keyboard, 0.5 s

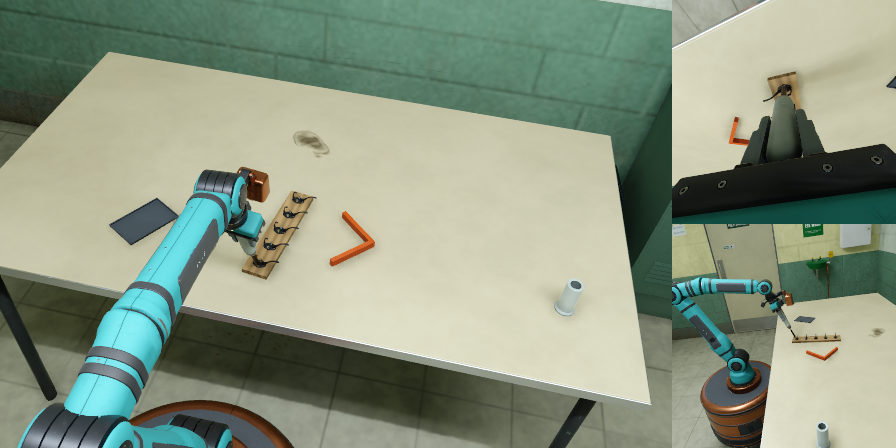R -145 1031 976, 12 92 36, -94 0 34, 30. Base. Camera 1199, 4 71 71, 100 -5 0

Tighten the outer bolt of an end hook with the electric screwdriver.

> d13 r28 w39 k13 j5 x29
